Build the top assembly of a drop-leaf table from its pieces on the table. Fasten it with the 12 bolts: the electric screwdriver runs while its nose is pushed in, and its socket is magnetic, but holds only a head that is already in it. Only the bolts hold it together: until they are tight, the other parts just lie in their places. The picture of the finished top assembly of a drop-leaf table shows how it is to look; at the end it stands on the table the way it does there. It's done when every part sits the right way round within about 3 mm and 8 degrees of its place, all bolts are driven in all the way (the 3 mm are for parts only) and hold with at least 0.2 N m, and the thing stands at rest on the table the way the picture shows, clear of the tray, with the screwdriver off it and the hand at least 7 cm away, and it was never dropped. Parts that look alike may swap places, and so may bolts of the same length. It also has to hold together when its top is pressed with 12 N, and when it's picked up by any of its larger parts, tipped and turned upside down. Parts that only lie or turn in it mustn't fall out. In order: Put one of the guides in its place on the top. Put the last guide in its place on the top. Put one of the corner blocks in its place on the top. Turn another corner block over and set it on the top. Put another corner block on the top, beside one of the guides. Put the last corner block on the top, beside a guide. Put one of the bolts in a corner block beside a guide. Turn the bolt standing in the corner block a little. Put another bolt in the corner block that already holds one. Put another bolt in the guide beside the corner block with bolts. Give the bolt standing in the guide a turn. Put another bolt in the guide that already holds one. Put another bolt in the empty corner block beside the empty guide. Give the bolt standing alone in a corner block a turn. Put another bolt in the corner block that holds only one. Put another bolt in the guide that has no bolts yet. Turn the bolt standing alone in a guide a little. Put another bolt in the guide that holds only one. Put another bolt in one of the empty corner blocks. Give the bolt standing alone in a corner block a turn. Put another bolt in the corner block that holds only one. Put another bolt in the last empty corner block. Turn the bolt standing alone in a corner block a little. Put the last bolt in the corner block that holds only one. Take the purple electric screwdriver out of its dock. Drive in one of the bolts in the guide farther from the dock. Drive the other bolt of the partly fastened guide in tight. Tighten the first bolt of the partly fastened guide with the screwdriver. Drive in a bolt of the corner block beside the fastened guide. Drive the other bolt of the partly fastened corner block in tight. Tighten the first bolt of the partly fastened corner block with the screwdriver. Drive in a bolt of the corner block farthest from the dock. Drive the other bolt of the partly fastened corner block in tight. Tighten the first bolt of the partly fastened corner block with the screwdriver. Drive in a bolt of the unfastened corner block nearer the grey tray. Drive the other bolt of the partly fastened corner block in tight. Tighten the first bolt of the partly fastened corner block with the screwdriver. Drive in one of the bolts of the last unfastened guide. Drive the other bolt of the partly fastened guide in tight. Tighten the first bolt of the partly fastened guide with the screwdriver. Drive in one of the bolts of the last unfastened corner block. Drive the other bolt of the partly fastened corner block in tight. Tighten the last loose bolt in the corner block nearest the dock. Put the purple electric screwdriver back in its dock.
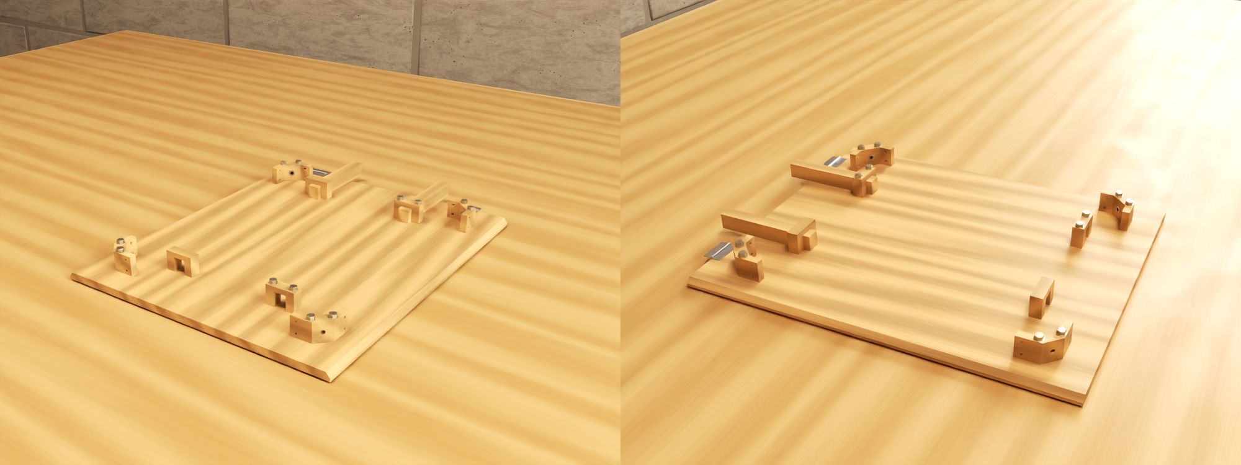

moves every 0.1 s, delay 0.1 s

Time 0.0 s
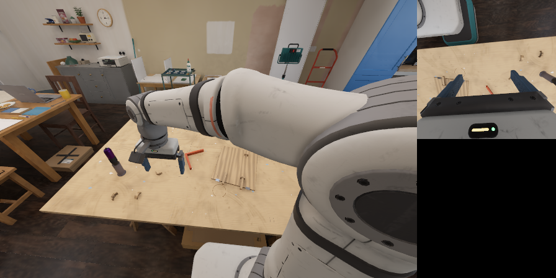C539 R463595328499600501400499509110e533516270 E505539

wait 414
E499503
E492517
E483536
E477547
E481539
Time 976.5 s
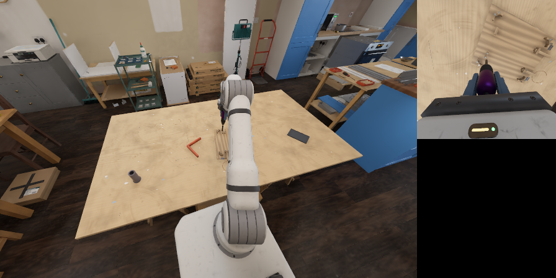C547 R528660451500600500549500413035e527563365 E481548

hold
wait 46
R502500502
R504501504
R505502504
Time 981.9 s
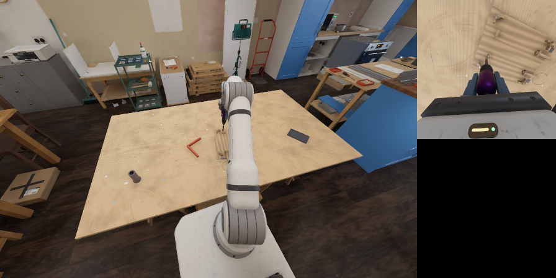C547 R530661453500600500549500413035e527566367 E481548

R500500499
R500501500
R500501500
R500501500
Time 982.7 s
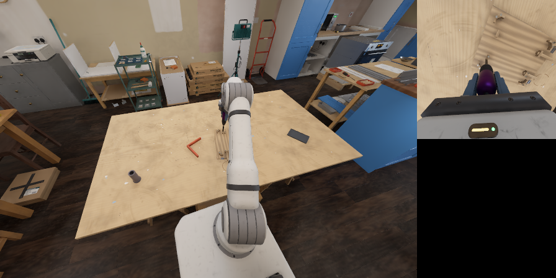C547 R530663453500600500549500413035e527567367 E481548

R500501500
hold
hold
hold
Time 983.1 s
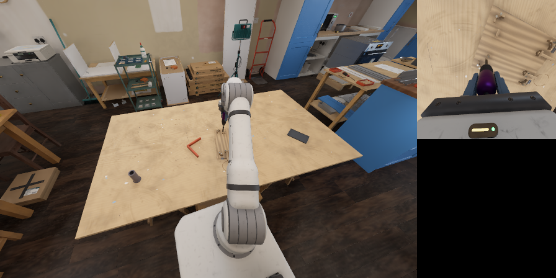C547 R530663453499600500549500413035e528567367 E481548

R501502500
hold
hold
R500502499
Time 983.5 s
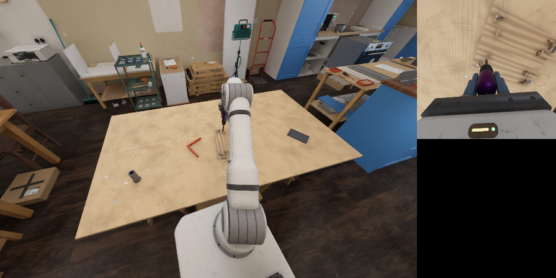C547 R530663453499600500549500413035e528567367 E481548

hold
hold
hold
hold
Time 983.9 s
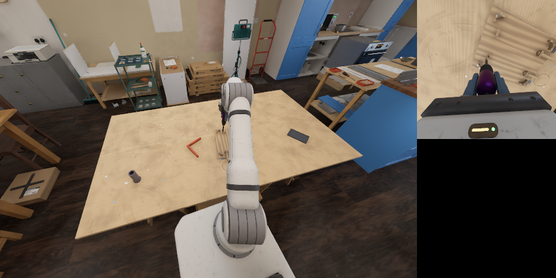C547 R530663453499600500549500413035e528567367 E481548

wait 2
R500503500
R500504500
R500505500
R500505500
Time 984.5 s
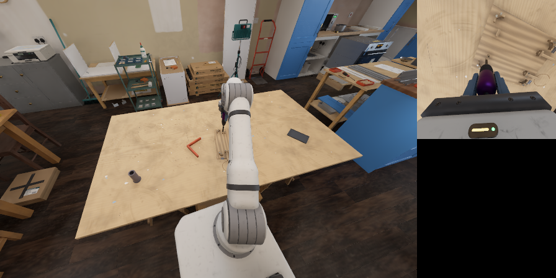C547 R530664453499600500549500413035e527567368 E481548

hold
hold
R501504500
hold
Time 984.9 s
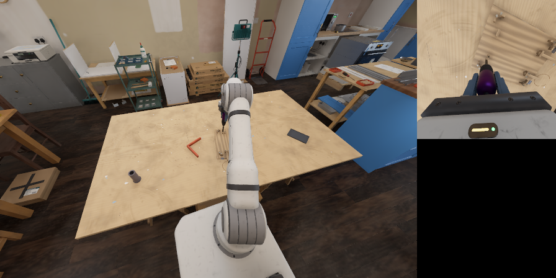C547 R530664453500600500549500413035e527567368 E481548

hold
R500504500
hold
R500504500
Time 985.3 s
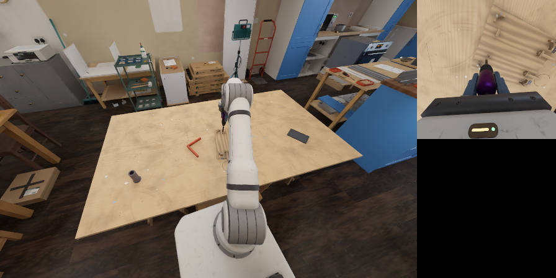C547 R530664453499600500549500413035e528567368 E481548

hold
hold
R500504500
hold
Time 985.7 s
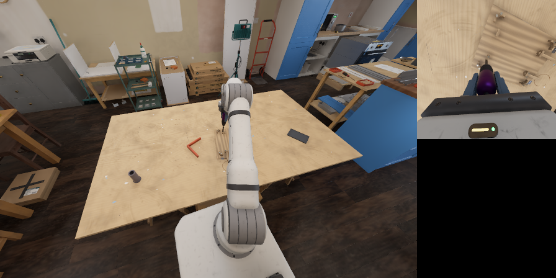C547 R530664453499600500550500413035e528567368 E481548

hold
R501504500
hold
hold
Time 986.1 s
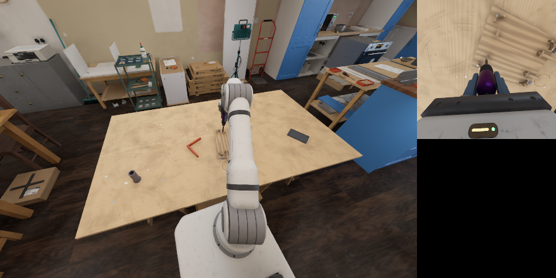C547 R530664453499600500550500413035e527568368 E481548

R500505500
hold
hold
hold
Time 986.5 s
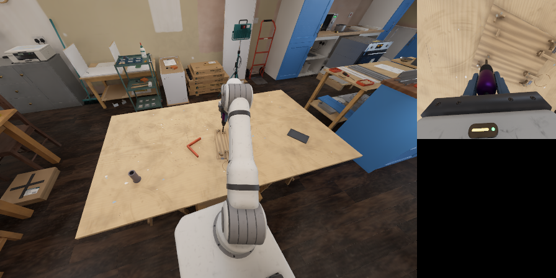C547 R530665453499600500549500413035e528568368 E481548

hold
hold
hold
hold
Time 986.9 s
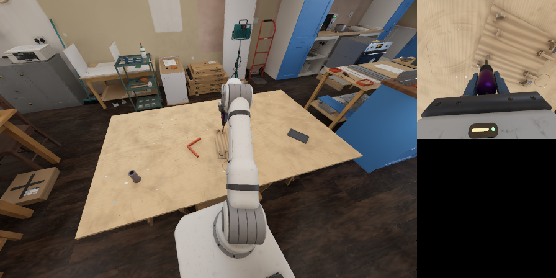C547 R530665453499600500550500413035e528568368 E481548

hold
hold
hold
R501503500
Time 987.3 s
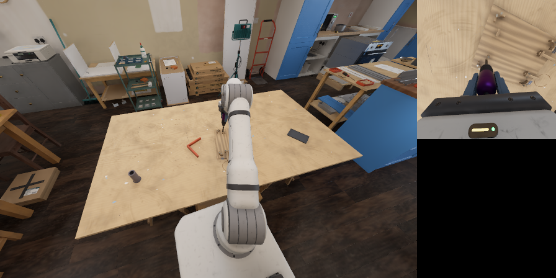C547 R530665453499600500550500413035e528568368 E481548

R501502500
R501500500
hold
hold
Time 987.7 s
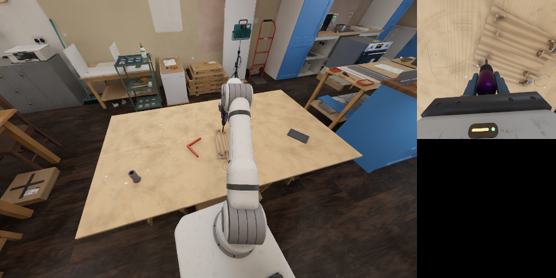C547 R530664453499600500550500413035e528568368 E481548

hold
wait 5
R498501499500500498500
R496500499500500496500
R493501499500500493500
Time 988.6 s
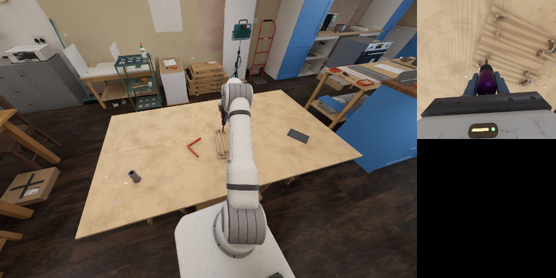C547 R530664453500600500549500413035e527567368 E481548

R491502500500500492500
R490502500500500491500
R489502500499500490500
R488503500499500490500
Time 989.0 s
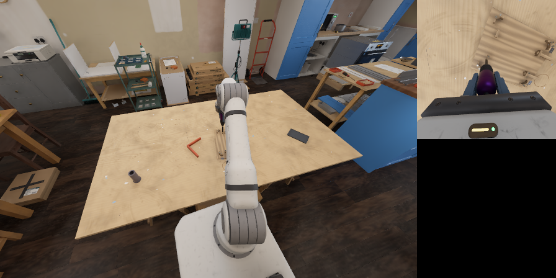C547 R526664453510599500549495413035e522567368 E481548

R489503499499500490500
R489504499500500491500
R490504499500500491500
R490503500499500491500
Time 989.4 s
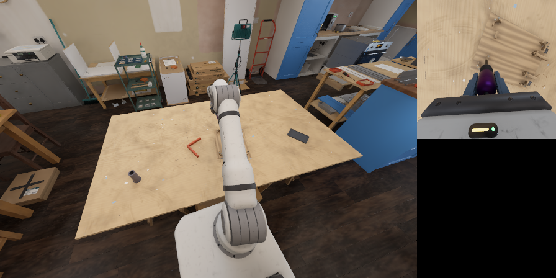C547 R522665453524597500548488413035e516570368 E481548

R491503500499500492500
R492502500500500494500
R495501499500500496500
R497498499500500498500
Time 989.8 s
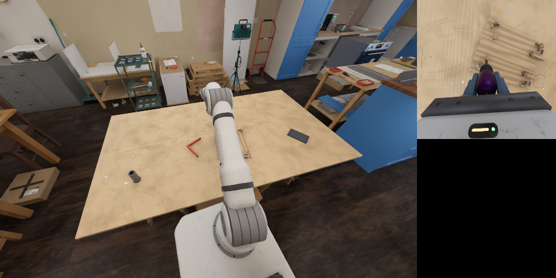C547 R518666453536593499546482413035e510573369 E481548

R498496500499500499500
R499492500
R500490500
R502488499501500501500
